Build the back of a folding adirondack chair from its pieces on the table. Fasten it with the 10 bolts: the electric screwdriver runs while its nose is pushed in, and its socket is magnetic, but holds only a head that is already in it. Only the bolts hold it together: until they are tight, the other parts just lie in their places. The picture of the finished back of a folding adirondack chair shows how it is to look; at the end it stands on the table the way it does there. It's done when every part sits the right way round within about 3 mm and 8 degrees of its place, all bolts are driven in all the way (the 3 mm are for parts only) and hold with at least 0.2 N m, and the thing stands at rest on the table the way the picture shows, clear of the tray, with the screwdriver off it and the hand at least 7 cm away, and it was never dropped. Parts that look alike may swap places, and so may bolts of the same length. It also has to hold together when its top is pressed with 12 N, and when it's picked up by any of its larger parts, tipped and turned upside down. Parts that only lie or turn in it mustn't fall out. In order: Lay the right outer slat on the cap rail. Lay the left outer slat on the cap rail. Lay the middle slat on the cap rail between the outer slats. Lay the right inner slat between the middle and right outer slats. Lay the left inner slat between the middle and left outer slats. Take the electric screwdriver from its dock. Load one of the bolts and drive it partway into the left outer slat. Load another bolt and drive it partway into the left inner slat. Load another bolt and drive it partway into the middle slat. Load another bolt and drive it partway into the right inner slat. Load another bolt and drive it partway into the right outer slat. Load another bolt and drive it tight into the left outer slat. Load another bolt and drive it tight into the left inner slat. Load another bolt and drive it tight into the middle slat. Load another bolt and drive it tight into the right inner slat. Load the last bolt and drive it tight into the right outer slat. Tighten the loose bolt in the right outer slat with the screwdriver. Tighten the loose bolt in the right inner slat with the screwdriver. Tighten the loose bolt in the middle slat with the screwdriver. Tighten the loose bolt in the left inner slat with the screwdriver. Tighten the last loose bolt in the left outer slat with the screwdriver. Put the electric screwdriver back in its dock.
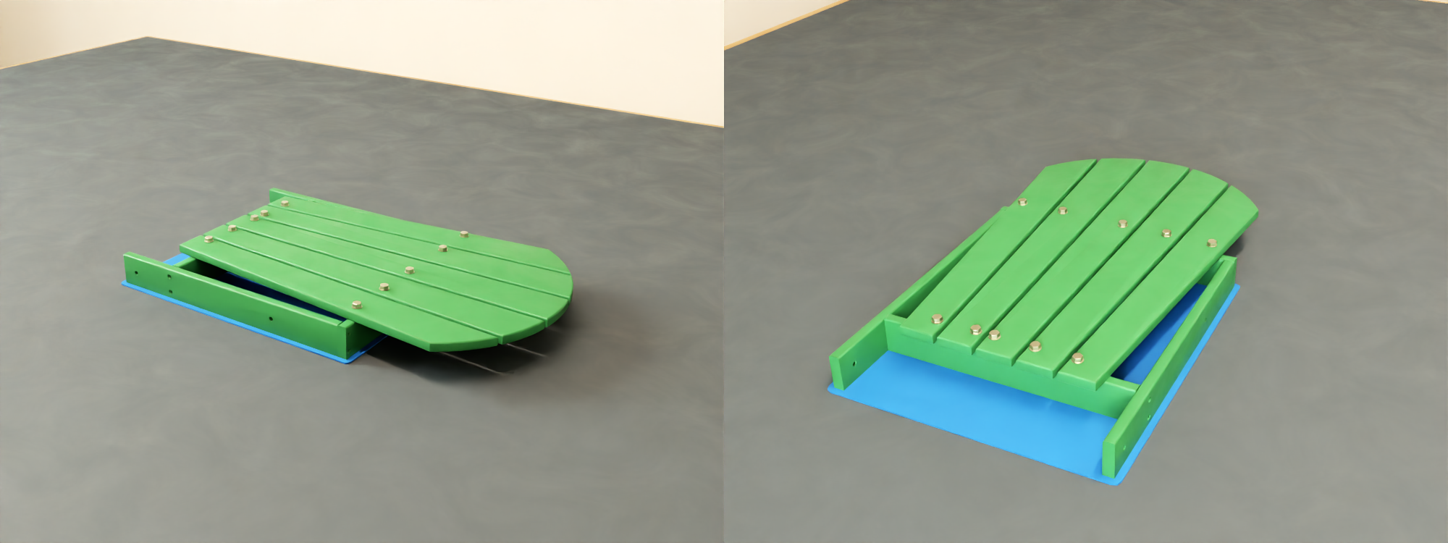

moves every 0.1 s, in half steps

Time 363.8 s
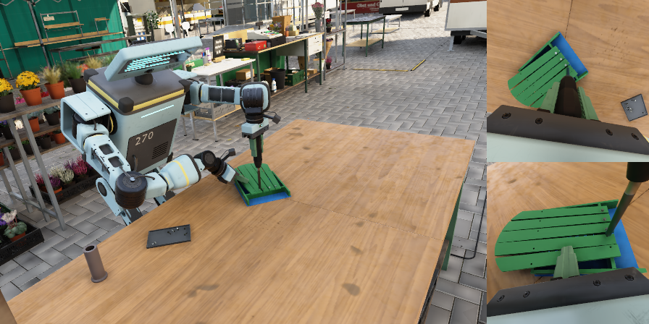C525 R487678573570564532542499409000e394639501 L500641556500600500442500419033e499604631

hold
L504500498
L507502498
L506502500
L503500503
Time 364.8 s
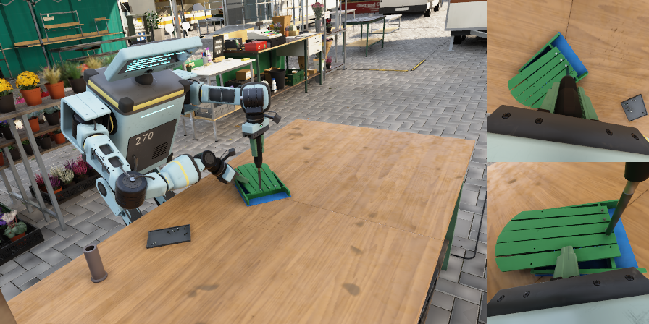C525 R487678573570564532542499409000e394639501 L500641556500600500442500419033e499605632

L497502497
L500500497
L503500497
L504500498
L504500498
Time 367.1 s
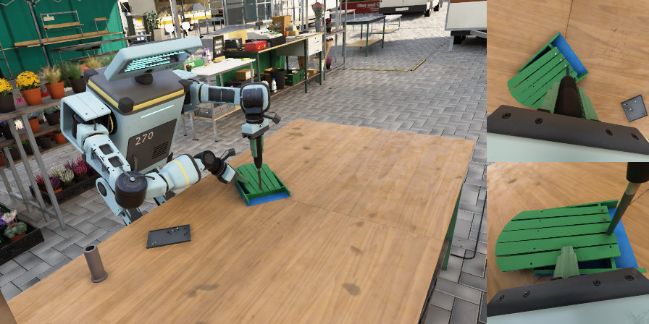C525 R487678573570564532542499409000e394639501 L500641556500600500442500419033e499605631

hold
hold
L500506500
hold
L500508500
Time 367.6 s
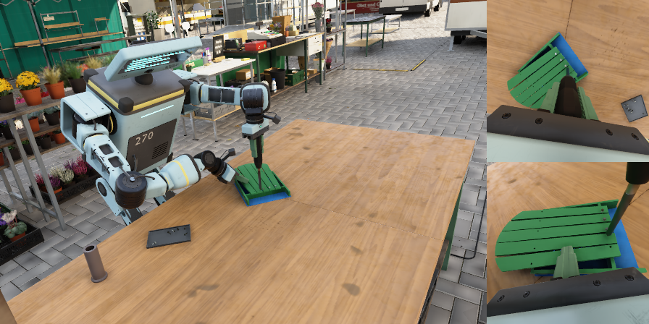C525 R487678573570564532542499409000e394639501 L500642556500600500442500419033e499605631

hold
hold
hold
L497508500
hold
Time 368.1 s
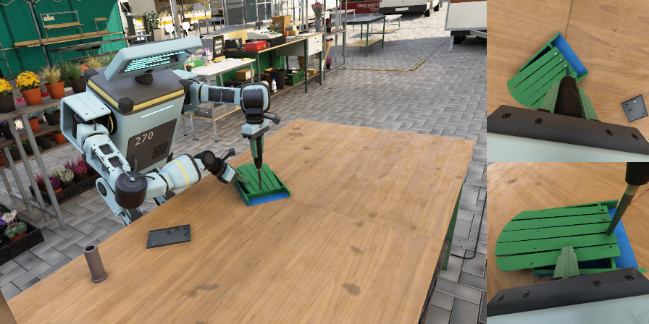C525 R487678573570564532542499409000e394639501 L500642556500600500442500419033e499605631

hold
hold
hold
hold
hold
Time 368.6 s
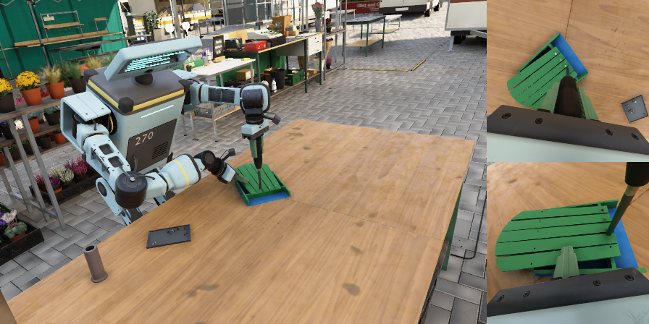C525 R487678573570564532542499409000e394639501 L500642556501600500442500419033e499605631

hold
hold
hold
hold
hold
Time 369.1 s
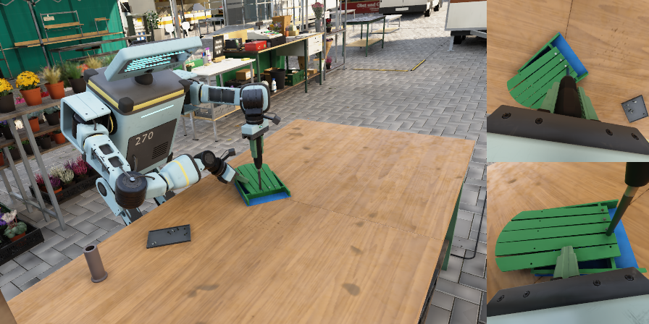C525 R487678573570564532542499409000e394639501 L500642556501600500442500419033e499605631

hold
hold
hold
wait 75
L500502500
R500504500 L500498500e500488503
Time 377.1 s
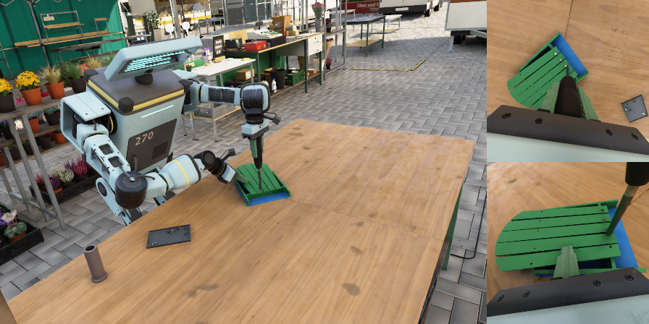C525 R487678573570564532542499409000e394639501 L500642556500600500442500419033e499605631

R500500500 L499492501
R499492499 L497482503499500504500e505474507
R496482496499498501500 L493462507496500507500e506462514
R488472486492494500514 L485442516492500515500
R476474473482486502509 L478432524487500523500e512476538
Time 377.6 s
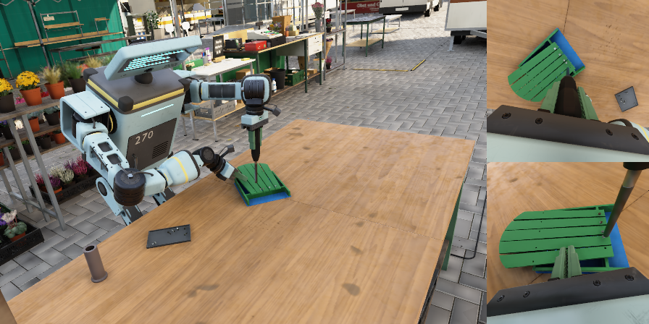C525 R485674571568566531545496411008e395636499 L498633558492600495442492419033e500598634

R461486459472478504500e491444457 L475438531485500532500
R449494446463470505500 L472444537479500538500
R442498436459462506500 L471462538478500539500
R437508432458458508500e469424453 L475488537480500536500
R436504428459456509500 L479498529484500529500
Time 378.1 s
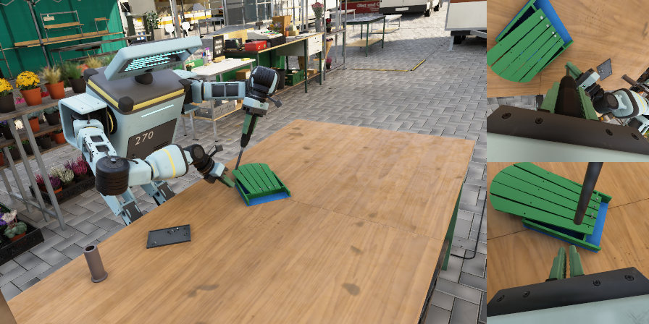C525 R472673557557578526568473432008e389618486 L492623567463591480449462423032e503602650

R434504427461454510500 L485506519488500519500
R434506430462454512500 L492506509493502510500
R434506430464452510500e463438475
R436504428467450513500
R436502428468448514500 L500498500
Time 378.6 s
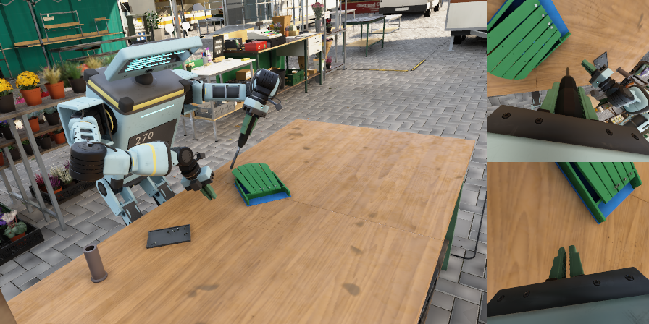C525 R453674535538591517592465485008e378601478 L490624570455586475453453425032e503606655

R434504430470448516500
R434504430472448515500
R434502430475446515500
R433502428477446517500e456472489
R433502428478446518500
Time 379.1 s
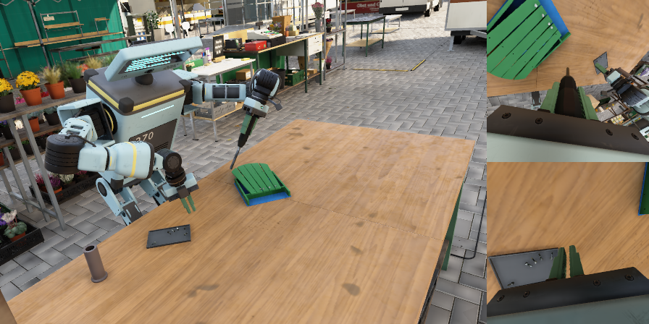C525 R435675516518598508590480539008e365593474 L490625570455586475453453425032e504606655

R434500430481446521500
R439504434485448519500
R449512443488456516500e474490498
R461518457491466513500 Le497500503
R476524473493478510500
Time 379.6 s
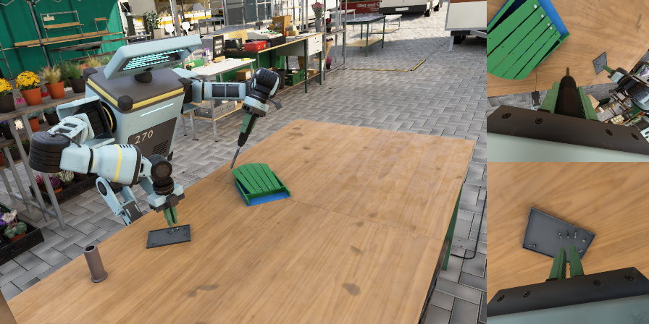C525 R422678501502600501569499573008e356590473 L490624570455586475453453425032e503605655

R484528485496490507500 L499506501
R498514493499496501500 L500494500499500501500
R497512500
R500506503
hold
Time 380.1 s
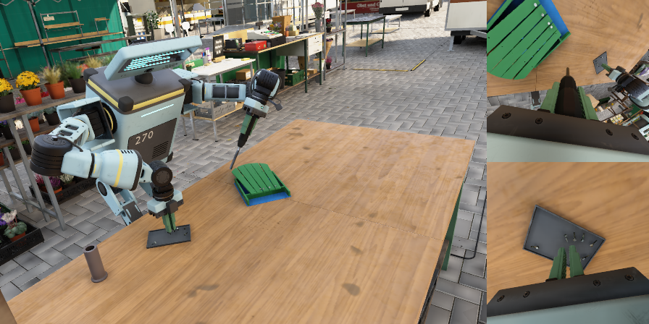C525 R421681500500600500566500575008e357593473 L490624570454585475453453425032e503606655

hold
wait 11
R500500500500500500503
R496504502500500500503
R493508505500502500496
R490514508500504500500
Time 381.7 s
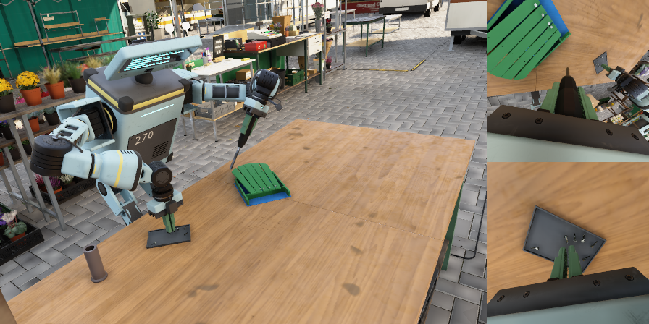C525 R420682500500600500567500574004e356593473 L490625570454585475453453425032e503606655

R488518510500504500500
R490518508
R497516503e506502500
R500514500
R501508499500502500495
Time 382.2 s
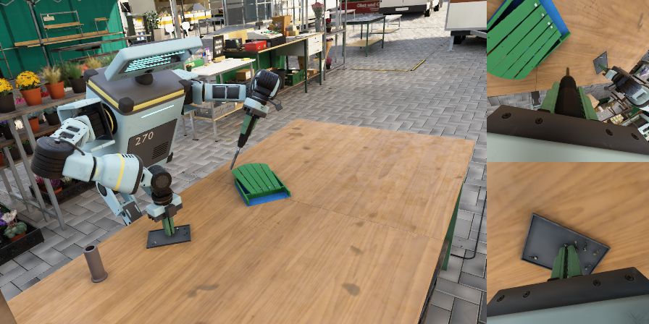C525 R418686502500600500568500573004e357595473 L490625570454585475453453425032e503607654

R500504500
R500502500
hold
hold
R500500500
R500496500
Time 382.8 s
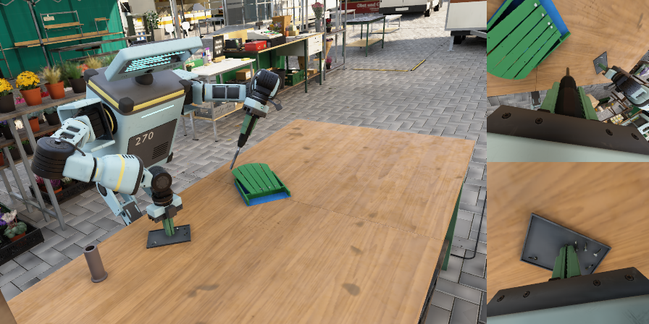C525 R419686502500600500569500572002e357595473 L490625570454585475453453425032e503607654

R500486500
R500476500
R500464500
R500454500
R503454506501504499500
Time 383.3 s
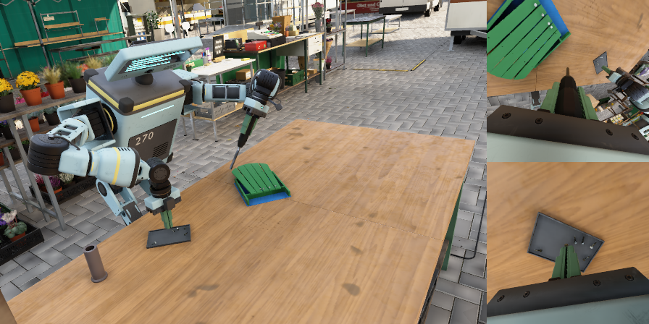C525 R419677502500600500569500572002e355592473 L490625570454585475453453425032e503607654

R510460512503512494500
R520470523505522491500e501486501
R529480534509532487500
R535488542513540485500
R538490545516544485500
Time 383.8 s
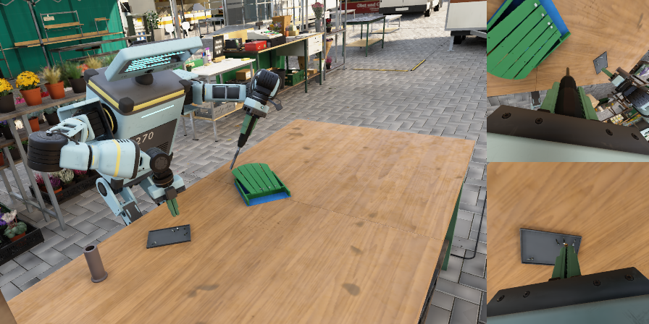C525 R426671510511599506586487550002e355590473 L490625570454585475453453425032e503607654

R538490545516544485500
R539492546518544486500
R539492546521542486500e517506502
R542490546521544486500
R539488546522544488500
